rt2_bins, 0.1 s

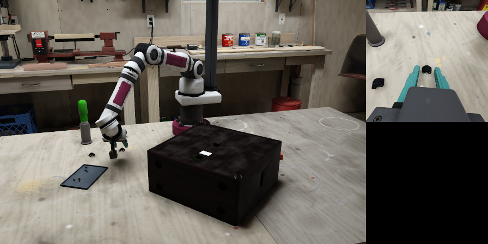R 140 -327 35, -74 19 -65, 25 97 1, 32. Camera 1333 -389 553, -91 24 -34, 26 97 0

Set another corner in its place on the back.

0 128 128 127 128 128 128 153
